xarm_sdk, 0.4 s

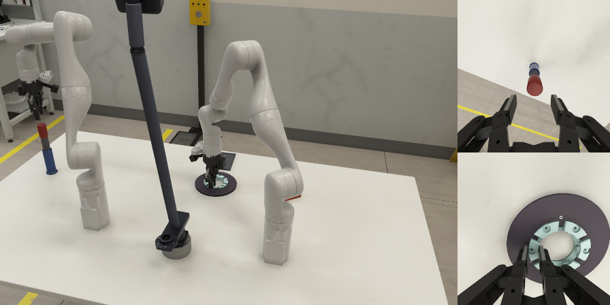R 374 -20 39, 1 0 -100, 99 -11 1, 16. L 321 697 284, 0 0 -100, -91 -42 0, 56. Camera -1001 -411 991, 85 20 -49, 24 -97 2
right.set_servo_cartesian([374.0, -19.6, 39.1, 179.7, -0.2, 83.5])
right.set_gripper_position(159)
left.set_servo_cartesian([321.2, 696.8, 283.8, 179.9, -0.2, -65.0])
left.set_gripper_position(558)

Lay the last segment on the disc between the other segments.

right.set_servo_cartesian([374.2, -19.3, 39.1, 179.6, -0.2, 83.5])
right.set_gripper_position(260)
